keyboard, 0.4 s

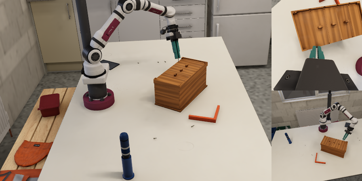R 174 798 1770, 13 92 -37, -82 -11 -56, 6. Camera 975, -4 49 87, 100 8 0

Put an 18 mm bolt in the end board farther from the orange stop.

> d1 f3 w1 k2 j2 x6
